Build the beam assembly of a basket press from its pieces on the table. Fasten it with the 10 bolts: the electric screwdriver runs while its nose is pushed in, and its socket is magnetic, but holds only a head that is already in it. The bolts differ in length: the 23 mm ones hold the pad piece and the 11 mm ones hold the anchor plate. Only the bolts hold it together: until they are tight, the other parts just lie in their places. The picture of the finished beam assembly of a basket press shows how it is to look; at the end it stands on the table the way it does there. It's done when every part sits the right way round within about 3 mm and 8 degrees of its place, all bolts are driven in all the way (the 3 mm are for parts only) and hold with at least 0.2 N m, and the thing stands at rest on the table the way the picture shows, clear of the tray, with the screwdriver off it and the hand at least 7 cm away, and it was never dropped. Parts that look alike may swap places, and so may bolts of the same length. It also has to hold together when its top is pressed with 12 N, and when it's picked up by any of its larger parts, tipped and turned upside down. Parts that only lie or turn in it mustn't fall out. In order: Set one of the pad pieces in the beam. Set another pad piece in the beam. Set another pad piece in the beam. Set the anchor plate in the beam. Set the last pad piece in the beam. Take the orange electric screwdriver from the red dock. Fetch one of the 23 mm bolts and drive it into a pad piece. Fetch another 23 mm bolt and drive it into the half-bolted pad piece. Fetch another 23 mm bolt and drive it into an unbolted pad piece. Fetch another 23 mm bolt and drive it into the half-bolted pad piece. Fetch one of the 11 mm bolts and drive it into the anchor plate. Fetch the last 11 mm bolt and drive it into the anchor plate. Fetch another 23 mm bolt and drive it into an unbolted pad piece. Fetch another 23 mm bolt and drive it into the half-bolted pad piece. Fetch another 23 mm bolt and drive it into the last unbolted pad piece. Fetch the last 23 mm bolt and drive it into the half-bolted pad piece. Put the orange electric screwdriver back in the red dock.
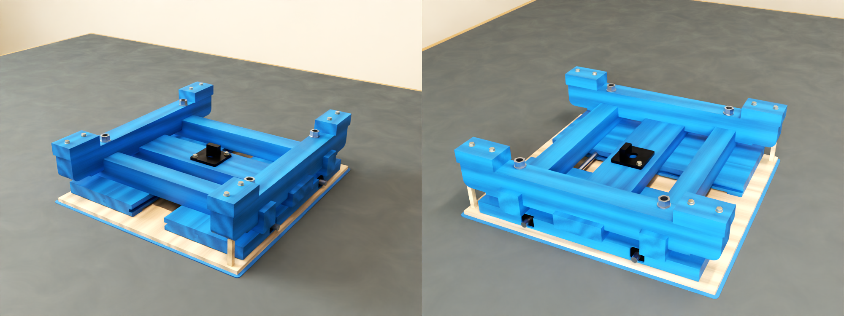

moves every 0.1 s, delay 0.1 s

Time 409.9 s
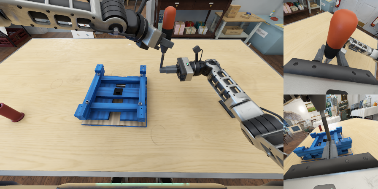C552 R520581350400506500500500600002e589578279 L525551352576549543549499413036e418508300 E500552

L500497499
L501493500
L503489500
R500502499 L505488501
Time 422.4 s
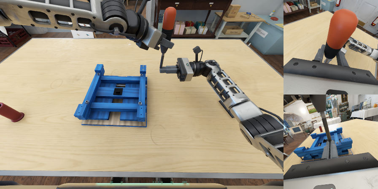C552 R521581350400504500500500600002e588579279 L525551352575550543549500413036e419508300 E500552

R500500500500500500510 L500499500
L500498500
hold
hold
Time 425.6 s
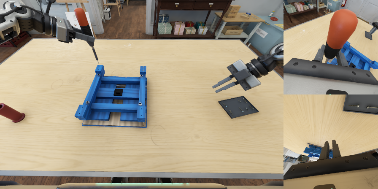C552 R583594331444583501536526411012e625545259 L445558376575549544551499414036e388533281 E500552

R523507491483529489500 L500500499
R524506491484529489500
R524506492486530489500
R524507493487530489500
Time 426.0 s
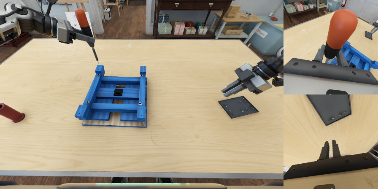C552 R594597327459591501495499400012e627541256 L445558376575549544551499414036e388533281 E500552

R524508492489531489500
R523509491490532489500
R523508491491532489500
R523508491493532489500
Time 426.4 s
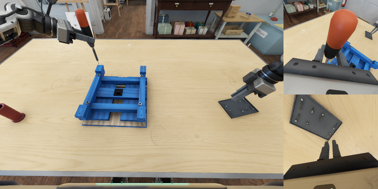C552 R604600324476597501448488415012e628538252 L445558376575549544551499414036e388533281 E500552

R522509490494531489500
R521509491496530490500
R519509493497526491500
R515508495498520493500
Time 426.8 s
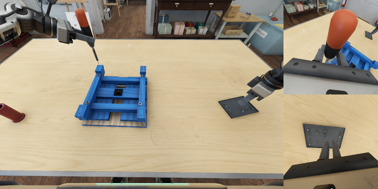C552 R614604320493600501414494449012e629537249 L445558376575549544551499414036e388533281 E500552

R509507497499511496500
R505505498500505498500
R502503500500503499500
R499503503500501499500e498514501
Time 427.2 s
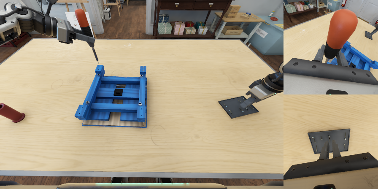C552 R618607318499600500407499464012e629537249 L445558376575549544551499414036e388533281 E500552

R499503503500501499500e497525499
R504505497499503499500e497525494 Le500498500
R505506496500503499500
R503508498500502500500e499507498
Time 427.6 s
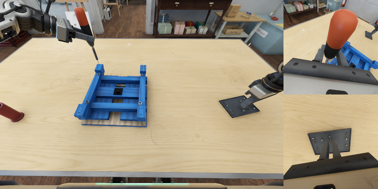C552 R618607318500600500406500467012e628544248 L445557376575549544551499414036e388532281 E500552

R501506500
R500505500
hold
hold
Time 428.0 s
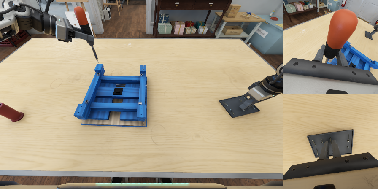C552 R619610318500600500405500468012e628545247 L445557376575549544551499414036e388531281 E500552

hold
hold
hold
hold
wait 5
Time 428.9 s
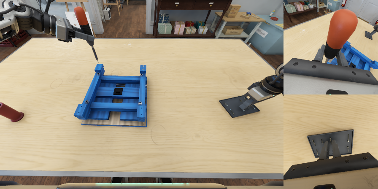C552 R619610318500600500405500468012e628545247 L445557376575549544551499414036e388531281 E500552

hold
hold
hold
hold
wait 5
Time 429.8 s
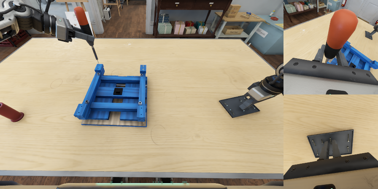C552 R619610318500600500405500468012e628545247 L445557376575549544551499414036e388531281 E500552

hold
hold
hold
hold
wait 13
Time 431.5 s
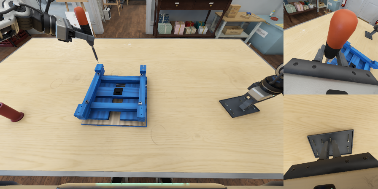C552 R619610318500600500405500468012e628545247 L445557376575549544551499414036e388531281 E500552

hold
hold
hold
hold
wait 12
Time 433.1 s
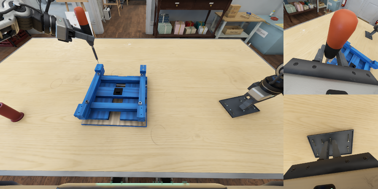C552 R619610318500600500405500468012e628545247 L445557376575549544551499414036e388531281 E500552

hold
hold
hold
hold
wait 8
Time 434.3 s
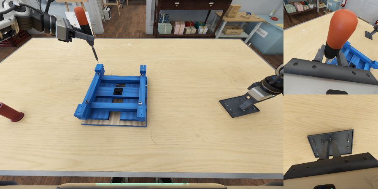C552 R619610318500600500405500468012e628545247 L445557376575549544551499414036e388531281 E500552

hold
hold
hold
hold
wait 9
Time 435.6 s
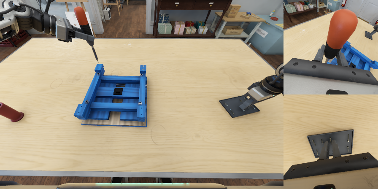C552 R619610318500600500405500468012e628545247 L445557376575549544551499414036e388531281 E500552

hold
hold
hold
hold
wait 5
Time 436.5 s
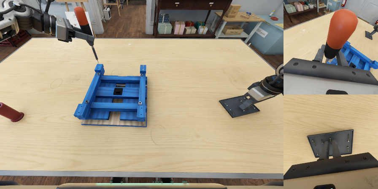C552 R619610318500600500405500468012e628545247 L445557376575549544551499414036e388531281 E500552

hold
hold
hold
hold
hold
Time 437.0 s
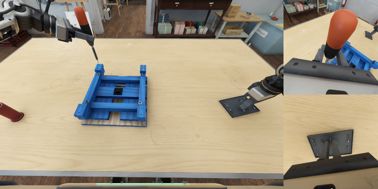C552 R619610318500600500405500468012e628545247 L445557376575549544551499414036e388531281 E500552

R500501500 L501499499
R500503500 L502499496
R500505500 L503500494
R500506500 L502500495
R500506500 L502501497
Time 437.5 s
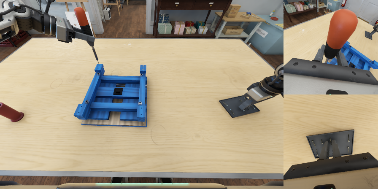C552 R619611318500600500405500468012e628546248 L446557375575549544551500414036e387531280 E500552

R500505500 L501502498
R500503499 L500502499
R500502499 L499502500
R500502499500500500500 L500502501
